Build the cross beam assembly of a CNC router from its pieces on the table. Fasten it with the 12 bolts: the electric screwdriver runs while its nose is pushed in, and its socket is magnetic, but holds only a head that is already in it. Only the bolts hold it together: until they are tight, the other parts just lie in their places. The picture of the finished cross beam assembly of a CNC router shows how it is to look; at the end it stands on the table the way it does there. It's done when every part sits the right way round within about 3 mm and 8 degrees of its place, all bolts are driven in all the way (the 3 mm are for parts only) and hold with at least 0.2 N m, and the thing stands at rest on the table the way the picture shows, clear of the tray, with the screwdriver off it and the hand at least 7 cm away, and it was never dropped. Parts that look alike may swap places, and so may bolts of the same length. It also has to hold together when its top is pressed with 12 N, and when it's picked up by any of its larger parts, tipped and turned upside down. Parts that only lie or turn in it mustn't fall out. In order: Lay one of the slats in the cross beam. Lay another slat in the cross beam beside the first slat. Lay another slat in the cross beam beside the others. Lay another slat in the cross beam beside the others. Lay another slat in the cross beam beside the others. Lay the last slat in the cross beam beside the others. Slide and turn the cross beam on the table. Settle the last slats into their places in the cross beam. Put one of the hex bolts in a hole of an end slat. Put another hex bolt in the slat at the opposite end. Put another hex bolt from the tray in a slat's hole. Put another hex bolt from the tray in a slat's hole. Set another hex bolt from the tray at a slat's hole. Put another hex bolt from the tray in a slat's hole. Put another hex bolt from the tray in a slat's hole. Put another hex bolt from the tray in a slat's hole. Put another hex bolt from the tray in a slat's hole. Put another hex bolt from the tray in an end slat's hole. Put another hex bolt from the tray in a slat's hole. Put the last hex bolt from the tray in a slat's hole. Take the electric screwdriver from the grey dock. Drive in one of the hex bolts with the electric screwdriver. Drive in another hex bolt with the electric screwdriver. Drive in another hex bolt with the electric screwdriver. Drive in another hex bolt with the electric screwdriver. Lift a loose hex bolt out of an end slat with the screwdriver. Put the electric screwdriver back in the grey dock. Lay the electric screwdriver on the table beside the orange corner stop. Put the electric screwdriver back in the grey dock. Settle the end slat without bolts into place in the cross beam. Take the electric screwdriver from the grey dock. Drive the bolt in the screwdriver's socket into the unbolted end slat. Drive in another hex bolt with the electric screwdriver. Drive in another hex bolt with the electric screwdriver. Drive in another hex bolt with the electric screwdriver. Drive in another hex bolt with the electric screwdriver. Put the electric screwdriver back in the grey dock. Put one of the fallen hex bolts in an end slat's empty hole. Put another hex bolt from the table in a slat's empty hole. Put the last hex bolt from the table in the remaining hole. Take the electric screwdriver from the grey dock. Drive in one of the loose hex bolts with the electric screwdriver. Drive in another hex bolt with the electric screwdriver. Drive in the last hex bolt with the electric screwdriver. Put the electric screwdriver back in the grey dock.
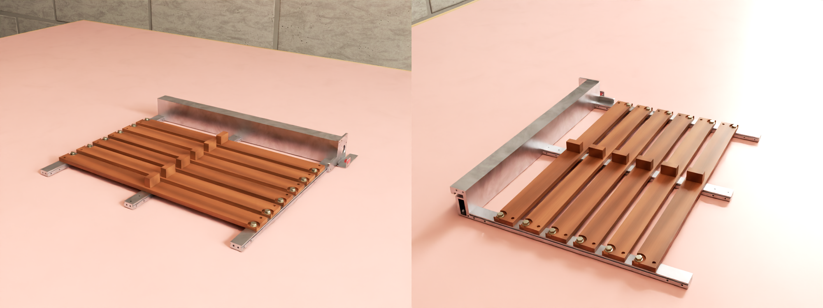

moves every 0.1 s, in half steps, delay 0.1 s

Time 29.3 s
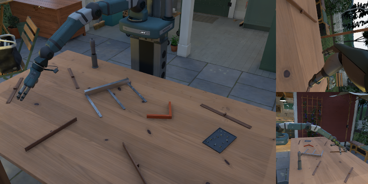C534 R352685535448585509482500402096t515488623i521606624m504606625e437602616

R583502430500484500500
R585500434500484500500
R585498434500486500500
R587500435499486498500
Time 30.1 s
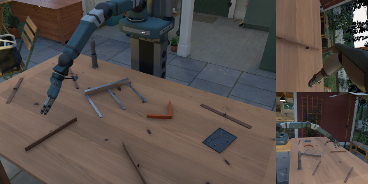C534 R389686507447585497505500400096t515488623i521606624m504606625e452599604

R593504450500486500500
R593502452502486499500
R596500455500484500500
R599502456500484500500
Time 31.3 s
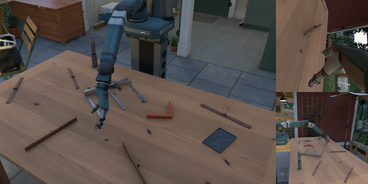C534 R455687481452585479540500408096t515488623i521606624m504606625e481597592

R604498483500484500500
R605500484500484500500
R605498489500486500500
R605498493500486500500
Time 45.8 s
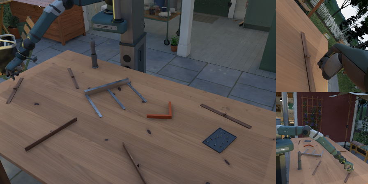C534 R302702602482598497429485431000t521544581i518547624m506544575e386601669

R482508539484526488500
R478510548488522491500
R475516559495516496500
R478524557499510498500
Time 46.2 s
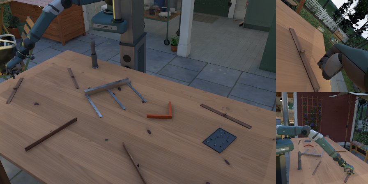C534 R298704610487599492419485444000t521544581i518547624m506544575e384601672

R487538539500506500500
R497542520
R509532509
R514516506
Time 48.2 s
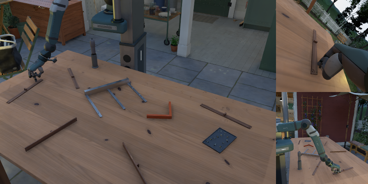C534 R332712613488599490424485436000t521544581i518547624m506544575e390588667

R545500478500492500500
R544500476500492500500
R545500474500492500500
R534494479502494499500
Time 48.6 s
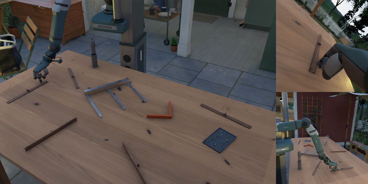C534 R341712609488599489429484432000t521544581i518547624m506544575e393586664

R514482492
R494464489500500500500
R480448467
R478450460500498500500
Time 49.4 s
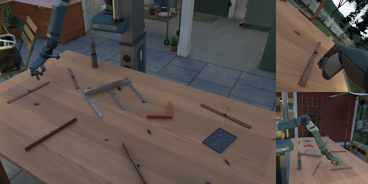C534 R341702601489599489431485430000t521544581i518547624m506544575e397580663

hold
Rt500500504i499506502
Rt499496522i498520504
Rt496476540i497539503
Rt495452537i498548499
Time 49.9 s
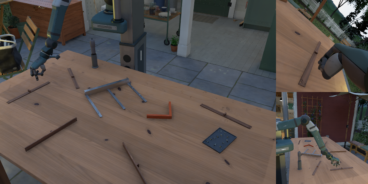C534 R341702601489599489431485430000t520543595i516558627m506544575e397580663

Rt496450520i500537497
Rt499470504
Rt499486498i500511497
Rt500494498i500506498
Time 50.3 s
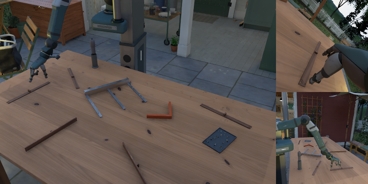C534 R341702601489599489431485430064t516493624i516601625m506544575e397580663

hold
Rt500499500i500498500
R499488498502500499500t500517501i500487501
R498470496504498498500i500487501
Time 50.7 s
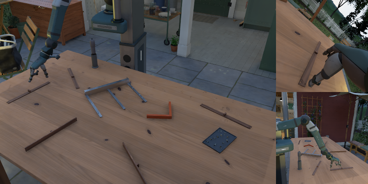C534 R341702601490599490431485429068t515489623i515601625m506544575e397580663

R489460483507496496500i500491499
R471460463511494494500t500511500i500491500
R459474449514494492500t500514500i500489500
R454492443514492492500t500515500i500488500
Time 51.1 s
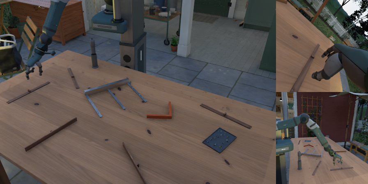C534 R335694594494600497433494426037t515512624i515584626m506544575e398579663

R458504448511494494500t500511500i500489500
R466512457505496497500t500509500i500488500
R478518471502498499500t500500499i500496500
R489522488t501510498i501487497m500500498
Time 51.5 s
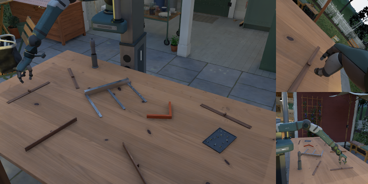C534 R329695585497600503435500424019t515523624i515571626m506544574e396589660

R495518496t502520495i503479494m500500497
Rt502523493i503477492m500500497
Rt501516495i502486495m500500497
Rt498486504i497515505m500500502
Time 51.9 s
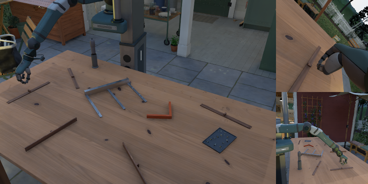C534 R328698584497600503435500424000t517541620i518552620m506544571e395595659

Rm500500502
Rt499487504
Rm500500502
hold
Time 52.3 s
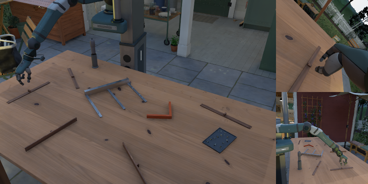C534 R328698584497600503435500424014t515527624i515567625m506544573e395595659

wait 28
R504508498500498500500t500504499i500497499m500500499
R511526492501496502500t501508498i501494498m500500497
R514540488501496502500t501508498i501493498
R510546490501496502500t500506499m500500497
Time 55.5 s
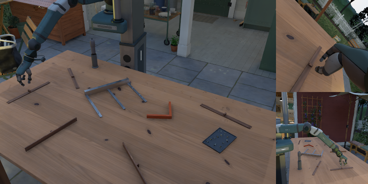C534 R329701583496600503436500423009t516530624i516564624m506544573e395597659

R506542494m500500497
R504534498i500499500m500500497
R504522498t499493502i499505502m500500502
R502510499m500500502
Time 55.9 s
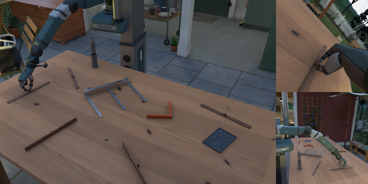C534 R330710582496600503438500422001t516535623i516560623m506544569e396605658

Rm500500502
Rt500495501i499502501m500500502
R501502502500500500500t500504500i500497500m500500503
Rt500505500i500496500
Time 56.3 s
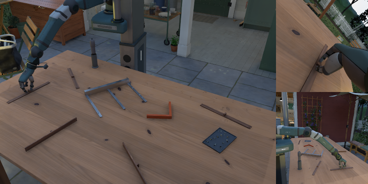C534 R330711582495600503438500422009t515530624i515564625m506544572e396606658

Rt500506500i500494500
Rt500506500i500495500
Rt501506500i501495500
Rt501506500i501494500
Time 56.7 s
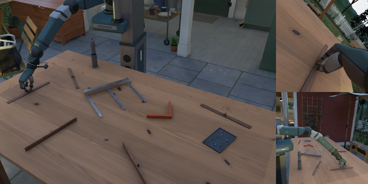C534 R330710582496600503438500422002t515534625i516558626m506544574e396606658

Rt501507499i501495500
Rt500504498i500498499
Rt501508497i501495497m500500499
Rt501511496i501492496m500500497
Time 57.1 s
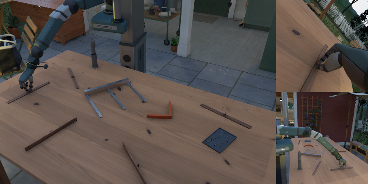C534 R330710582496600503438500422000t515536625i516556626m506544574e396606658

Ri501492497
Rt501510497m500500497
Rm500500497
R500500500m500500497
R500498500m500500497
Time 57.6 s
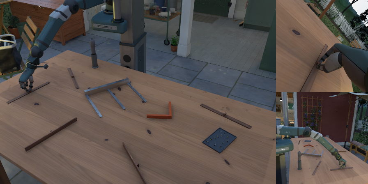C534 R330711582496600503438500422000t515537624i516556625m507544570e396606658

R500494500m500500497
R500488500m500500497
R500480500m500500497
R501472502m500500497
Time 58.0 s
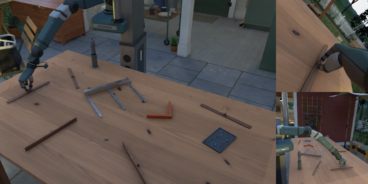C534 R330709582495600503438500422000t515538624i516556625m507544566e396604658

R501464502
R501460502m500501498
R500460500
R500466500
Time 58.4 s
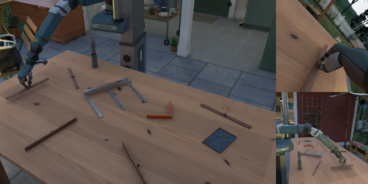C534 R330702582495600503438499422000t515538624i516556625m507544564e396598658

R498478501
R498486501
R500494500
hold
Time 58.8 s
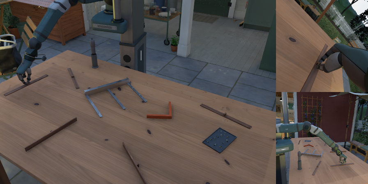C534 R330697582495600503438500422000t515538624i516556625m507545563e397594658

R500498500t501509498
hold
hold
R500500500
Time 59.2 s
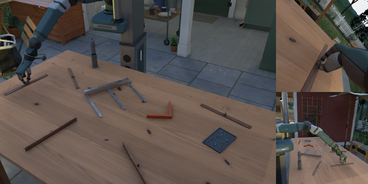C534 R330697582496600503438500422000t515538625i516556625m507545563e397593658

hold
hold
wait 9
R498486501
R498470501
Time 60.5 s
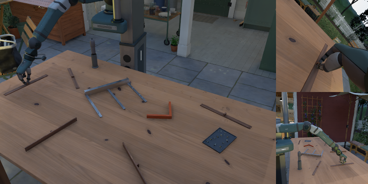C534 R330697582496600503438500422000t515538625i516556625m507545563e397593658

R492456515500502500500
R484450534500506500500
R475460554499510498500
R469480573499514498500
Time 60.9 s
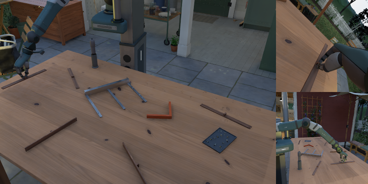C534 R328687587495600503436499424000t515538625i516556625m507545563e396586661

R468494583499514498500
R469500590502514499500
R473500589502514499500
R476500586499514498500
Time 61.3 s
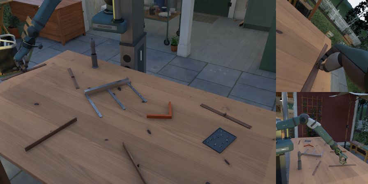C534 R321686605497600503428500431000t515538625i516556625m507545563e393577668

R479510575500514500500
R481522565500510500500
R488534545502506499500
R494542522
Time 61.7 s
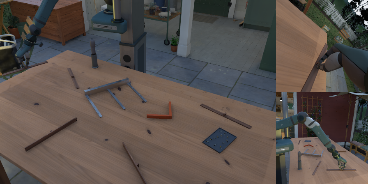C534 R317689620497600503422499438000t515538625i516556625m507545563e390574675

R498532508500502500500
hold
Rt501509497
hold
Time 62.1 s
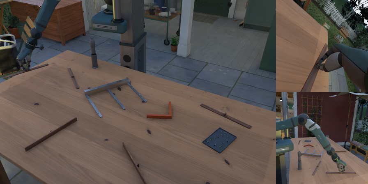C534 R317694621497600503421500439000t515538625i516556625m507545563e388577675

hold
R500500500
B497500500
B492500499
R499498503 B485500498
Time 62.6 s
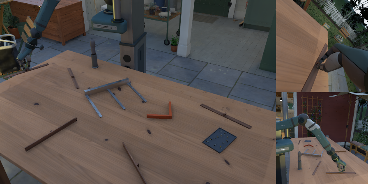C534 R317694621497600503421500438000t515538625i516556625m507545563e388577675

R498498505 B478500497
R498498505 B472500496
R500498504 B466500495
R498500505500502500500 B460500494
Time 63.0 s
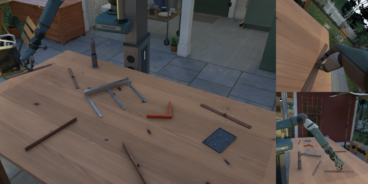C534 R324694620497600503421500439000t515538625i516556625m507545563e396577672

R498500505 B455500493
B450500492
R499498503 B446501492
R499498503 B442501492
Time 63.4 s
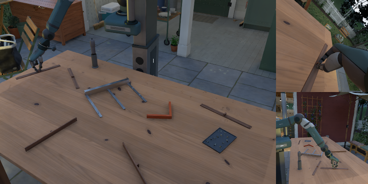C534 R342695616498600503419500442000t515538625i516556625m507545563e418577665

B438501493
B434500492
R501498502 B432501491
B430501490
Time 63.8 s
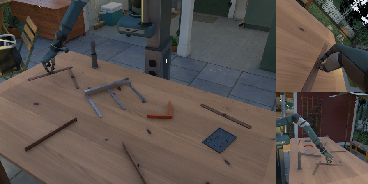C534 R365694609498600504417500444000t515538625i516556625m507545563e443577656

R497500506 B428501491
R500500500 B428500492
R500500500 B427501491
B428501489
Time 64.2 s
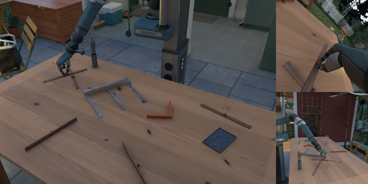C534 R388694602498600504416500446000t515538625i516556625m507545563e464577648

R498500505500502500500 B428501490
R502498499 B431500492
R501500497500500500500 B432500492
B435501490
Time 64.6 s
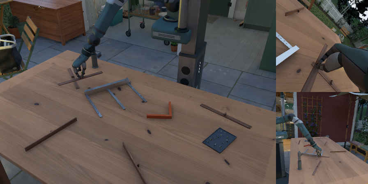C534 R414694593498600504414500449000t515538625i516556625m507545563e491577637

R499500503 B438501490
R499500503 B442500493
R502500495 B446500494
B451500493
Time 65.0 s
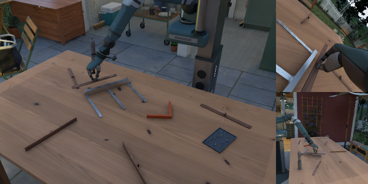C534 R436694584498600504413500451000t515538625i516556625m507545563e514577626

B456500493
R500500500 B461500494
R501500497 B467500495
R500500496500498500500 B472500496
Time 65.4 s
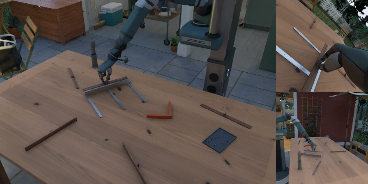C534 R452694577498600504412500453000t515538625i516556625m507545563e531577618

R502500495 B479500497
R503500496 B486500498
R500500496 B492500499
R500500496
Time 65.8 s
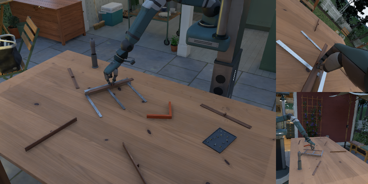C534 R460694573498600504412500453000t515538625i516556625m507545563e539577613

R503500496
R503500496500498500500
hold
hold
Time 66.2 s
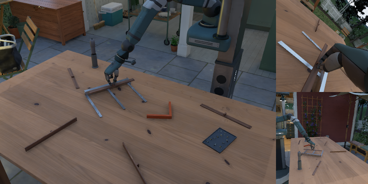C534 R461694571498600504412500452000t515538625i516556625m507545563e540577612

hold
hold
hold
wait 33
R498502501
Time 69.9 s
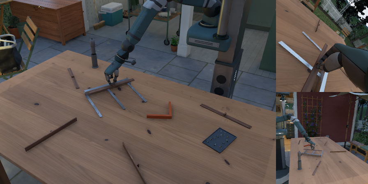C534 R461694571498600504412500452000t515538625i516556625m507545563e540577612

R493512508502502499500
R486526517503502496500
R482538521503502496500
R482540521501504497500
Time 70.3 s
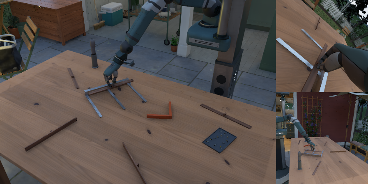C534 R459698573499600505412502453000t515538625i516556625m507545563e539580613

R488536516
R493528508
R497516504500500500500
hold
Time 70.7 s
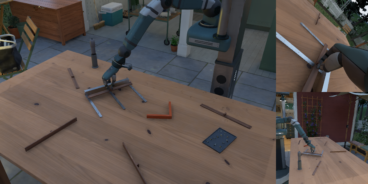C534 R457706576501600506411503455000t515538625i516556625m507545563e536587614

hold
hold
R500500500
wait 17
R502504499
R502508499
